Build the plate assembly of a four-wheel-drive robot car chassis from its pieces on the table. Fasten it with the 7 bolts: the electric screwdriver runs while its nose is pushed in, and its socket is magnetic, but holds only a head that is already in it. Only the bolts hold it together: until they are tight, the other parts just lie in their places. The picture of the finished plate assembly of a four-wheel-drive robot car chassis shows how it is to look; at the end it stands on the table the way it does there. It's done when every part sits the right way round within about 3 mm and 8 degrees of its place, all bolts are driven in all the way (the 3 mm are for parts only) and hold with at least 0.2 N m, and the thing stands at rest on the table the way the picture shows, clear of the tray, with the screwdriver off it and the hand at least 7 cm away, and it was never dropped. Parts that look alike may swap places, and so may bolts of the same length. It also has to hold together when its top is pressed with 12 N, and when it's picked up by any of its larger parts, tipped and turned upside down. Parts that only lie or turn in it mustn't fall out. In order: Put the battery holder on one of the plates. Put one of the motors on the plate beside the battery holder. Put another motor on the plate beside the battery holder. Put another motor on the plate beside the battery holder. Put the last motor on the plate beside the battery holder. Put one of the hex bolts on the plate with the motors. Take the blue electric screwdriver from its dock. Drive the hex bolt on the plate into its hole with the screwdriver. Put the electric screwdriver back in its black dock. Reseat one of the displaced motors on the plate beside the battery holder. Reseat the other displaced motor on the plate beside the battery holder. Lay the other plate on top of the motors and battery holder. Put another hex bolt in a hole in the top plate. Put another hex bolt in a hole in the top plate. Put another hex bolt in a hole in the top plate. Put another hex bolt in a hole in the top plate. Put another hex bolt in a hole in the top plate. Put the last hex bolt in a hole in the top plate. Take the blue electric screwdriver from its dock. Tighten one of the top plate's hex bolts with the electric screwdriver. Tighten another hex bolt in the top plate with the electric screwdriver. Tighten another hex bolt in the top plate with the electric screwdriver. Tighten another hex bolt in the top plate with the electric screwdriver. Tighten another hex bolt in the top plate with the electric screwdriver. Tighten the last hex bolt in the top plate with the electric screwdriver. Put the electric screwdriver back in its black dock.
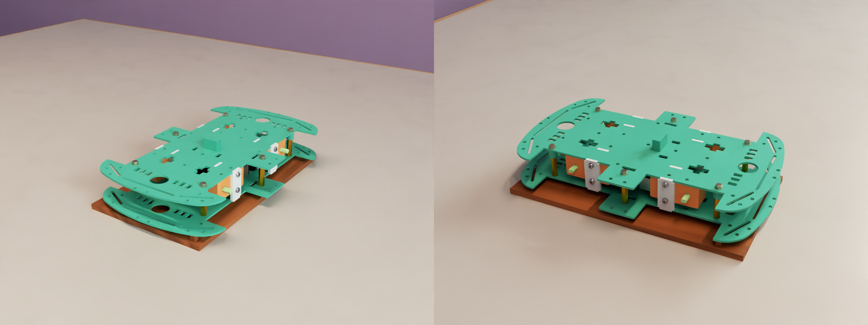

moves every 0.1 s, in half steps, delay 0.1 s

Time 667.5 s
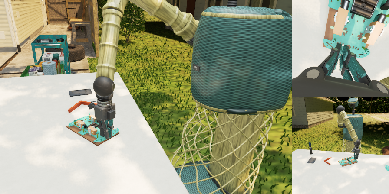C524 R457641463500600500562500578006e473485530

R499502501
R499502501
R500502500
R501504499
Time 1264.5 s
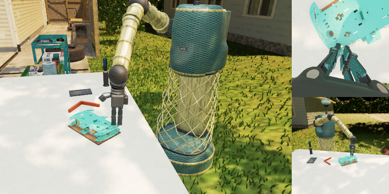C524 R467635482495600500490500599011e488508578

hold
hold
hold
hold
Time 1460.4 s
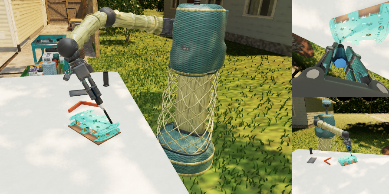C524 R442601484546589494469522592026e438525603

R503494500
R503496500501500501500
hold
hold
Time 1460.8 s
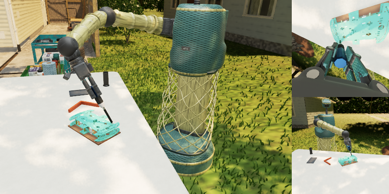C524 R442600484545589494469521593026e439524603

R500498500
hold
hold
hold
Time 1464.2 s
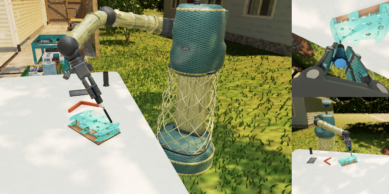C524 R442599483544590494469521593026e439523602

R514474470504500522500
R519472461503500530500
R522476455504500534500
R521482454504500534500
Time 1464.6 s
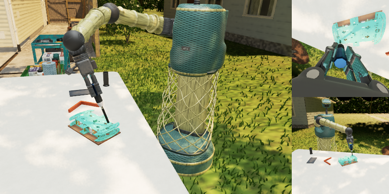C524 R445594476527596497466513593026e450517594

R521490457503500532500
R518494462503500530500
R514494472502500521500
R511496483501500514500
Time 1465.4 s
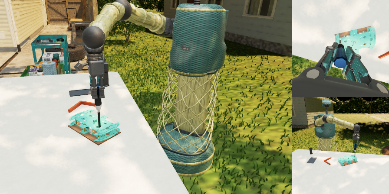C524 R450593466500600500464500593026e464514583

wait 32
R499500499
R496502499
R493506499
R491510498
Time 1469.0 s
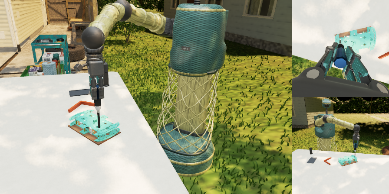C524 R449593465500600500464500593026e464515583

R493510499
R497506500
R500500500
R501500501
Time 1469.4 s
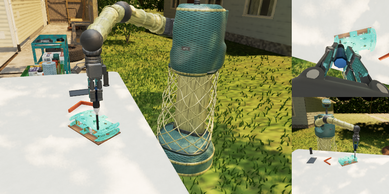C524 R448595465500600500464500593026e464517582

R503500500
R501500499
R501500499
R501502501
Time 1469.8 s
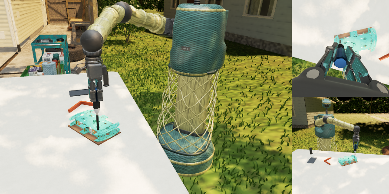C524 R448596465500600500464500593026e464517582

R500504500
R500504500
R500506500
R500508500
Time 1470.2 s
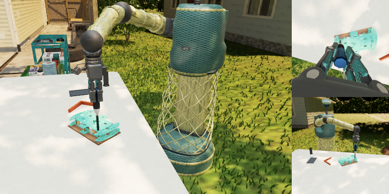C524 R448596465500600500464500593026e464517582

R500508500
R500508500
hold
R500508500
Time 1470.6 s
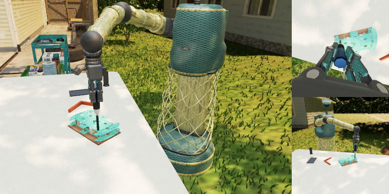C524 R448597465501600500464500593026e464517582

hold
hold
hold
R501508499
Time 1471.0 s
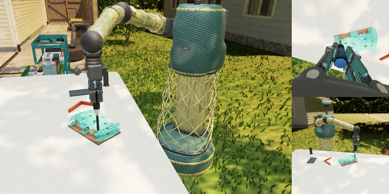C524 R448597465501600500464500593026e464518582

hold
R501508499
hold
hold
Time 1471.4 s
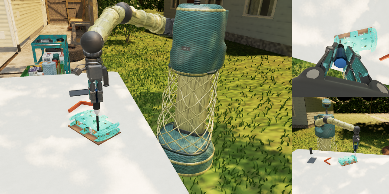C524 R448597465500600500464500593026e465518582

R500508500
hold
R500510500
hold
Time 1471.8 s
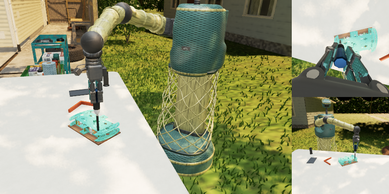C524 R448597465500600500464500593026e464518582

R500510500
R500510500
hold
R500510500
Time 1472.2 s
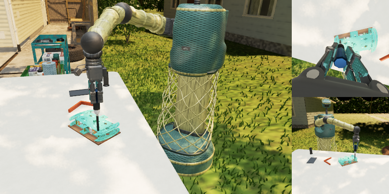C524 R448598465500600500464500593026e464518582

hold
hold
hold
hold
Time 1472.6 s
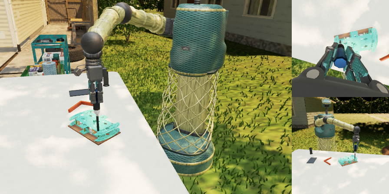C524 R448598465500600500464500593026e464518582

hold
hold
hold
hold
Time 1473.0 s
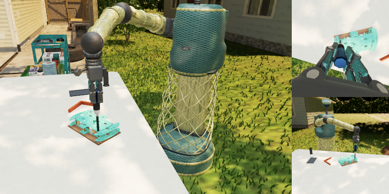C524 R448598465500600500464500593026e464518582

hold
hold
hold
hold
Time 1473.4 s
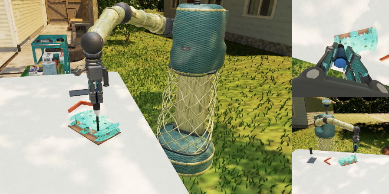C524 R448598465500600500464500593026e464518582

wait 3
R499506501499500499500
R493502505497500494500
R484500512491500489500
R474504525484500482500
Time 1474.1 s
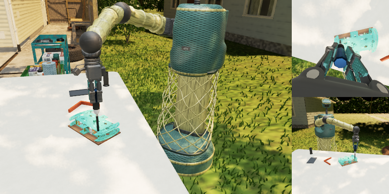C524 R446597466504600497464505593026e460517585

R468504533479500478500
R463508534478500477500
R466510531481500477500
R470512530482500478500
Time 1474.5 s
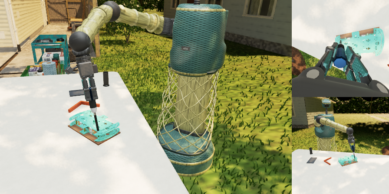C524 R439599472522595480467527590026e442518601

R474512528484500482500
R478514524485500484500
R484510518491500489500
R492506509497500494500
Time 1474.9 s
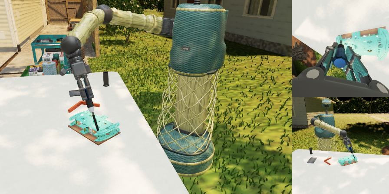C524 R434601477533589468471542586026e431523612

R497502503
R501498501
R501496501
R501492501
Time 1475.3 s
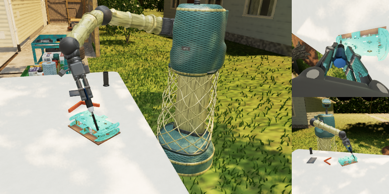C524 R434601478534589468471542586026e431523613

hold
hold
hold
hold
R500496500
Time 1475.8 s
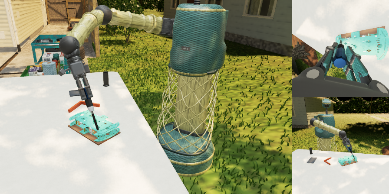C524 R434601478534589469471541586026e431523612

hold
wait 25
R501494499501500501500
R501490499503500503500
R500480500507500507500
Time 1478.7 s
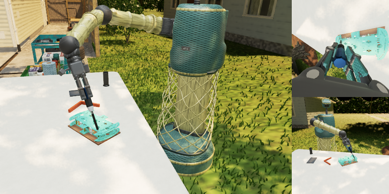C524 R434600478533589469471540587026e432522611

R496474502510500512500
R496472499516500518500
R497478497522500523500
R497482494524498527500
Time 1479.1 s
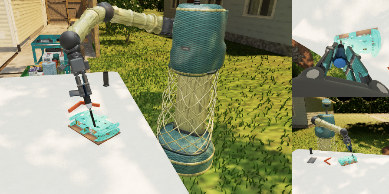C524 R433596478524595478467529590026e439516605

R497486494522500526500
R496486496521500522500
R496490499519500520500
R499496499513500515500
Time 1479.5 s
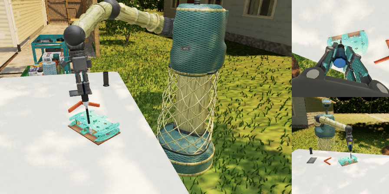C524 R431593477507600494464508593026e449513595

R501496499509500511500
hold
hold
hold
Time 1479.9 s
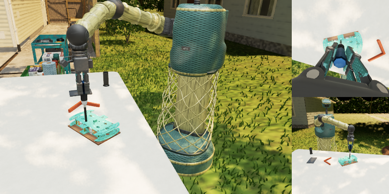C524 R431592476501600500464500593026e452512593

hold
hold
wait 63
R500498500
R497502497
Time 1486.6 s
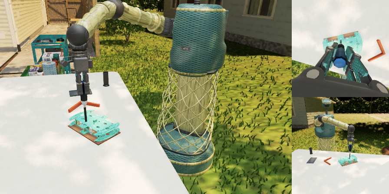C524 R431593476501600500464500593026e452513593

R496504496
R493506493
R493506493
R494506495
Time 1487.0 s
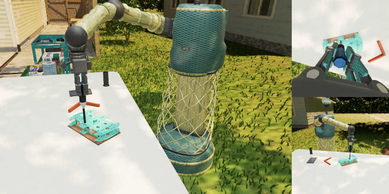C524 R430594475501600500464500593026e453515591

R497506497
R500504500
R501502501
R503500500
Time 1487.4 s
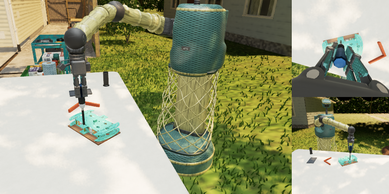C524 R429596475501600500464500593026e453516591

R503500497
R503502497
hold
R501502501
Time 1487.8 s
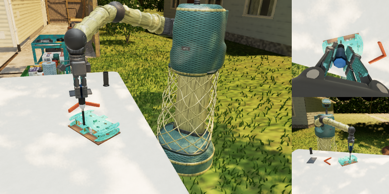C524 R429596474501600500464500593026e454517590

R500506500
R500508500
R503510500
R501508501
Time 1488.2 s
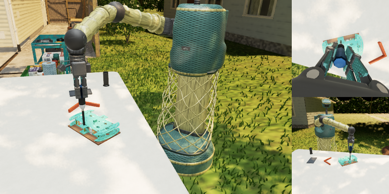C524 R429597475500600500464500593026e453517590

hold
R500508500
hold
hold
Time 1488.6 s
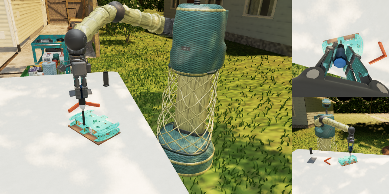C524 R429597475501600500464500593026e453517590

R500508500
hold
hold
hold
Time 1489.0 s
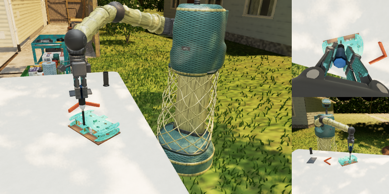C524 R429597475501600500464500593026e453517590

R503508500
hold
hold
R500510500
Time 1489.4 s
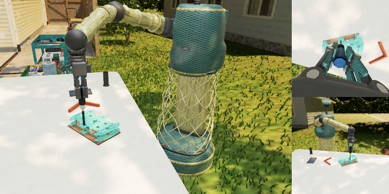C524 R429597475500600500464500593026e453517590

hold
hold
hold
R500510500
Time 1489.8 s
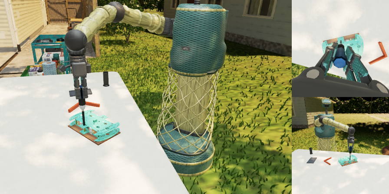C524 R429597475501600500464500593026e453517590

hold
hold
R500510500
hold
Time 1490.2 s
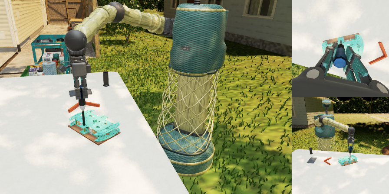C524 R429598475501600500464500593026e453517590

hold
hold
hold
hold
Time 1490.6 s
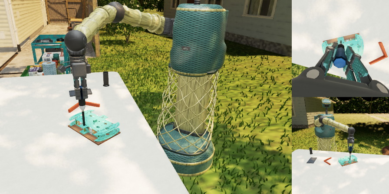C524 R429598475501600500464501593026e453518590

hold
hold
hold
hold
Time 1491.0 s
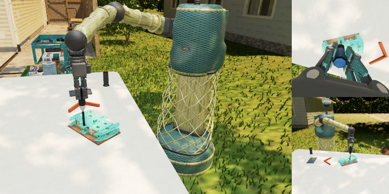C524 R429598475501600500463500593026e453518590

hold
hold
hold
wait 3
R500504506497500500500
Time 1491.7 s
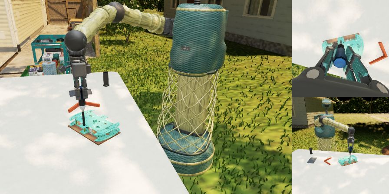C524 R429598475501600500464500593026e453518590

R496500513491500498500
R491498527483500495500
R488502540474500493500e428458588
R487504547470500491500
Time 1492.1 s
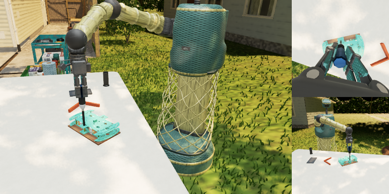C524 R428597480503599487464513592026e443511603

R488508549470500491500
R491512546470500491500
R492514541473500491500
R495512536477500493500
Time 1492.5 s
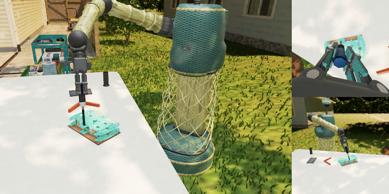C524 R426600489508593464465536586026e428508624

R496510529481500494500
R499506518490498496500
R499502510497498497500
R502498504
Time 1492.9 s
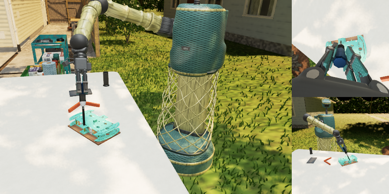C524 R425601494511589455466546582026e423509633

R501496501
R501492499501500499500
R501490496501500499500
hold
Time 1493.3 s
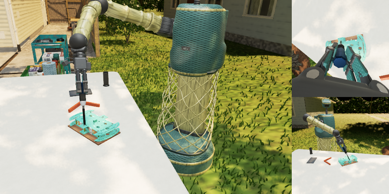C524 R425600493512589456466545583026e423509633

R501494499
hold
hold
hold
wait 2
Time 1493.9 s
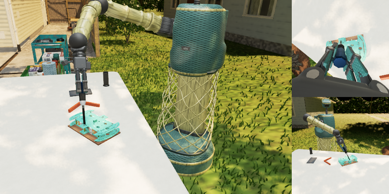C524 R425600493512589456466545583026e423509632

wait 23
R501496501
R501492501501500501500
R500486500506500503500
R496482496511500502500
R491480495517500505500
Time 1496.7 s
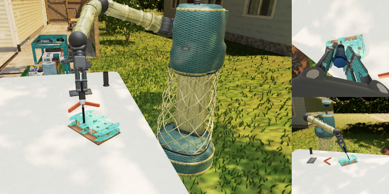C524 R424598493511591460466541584026e424508630

R486478495526500507500
R484478496533500508500
R486482495534500510500
R486488495532500510500
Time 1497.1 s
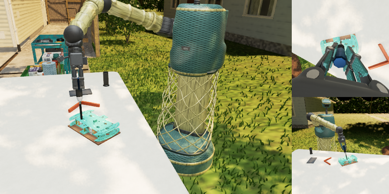C524 R420594492506598481464520591026e432505619

R486492495527502509500
R487494496523502507500
R491496498517500505500
R499498499511500502500
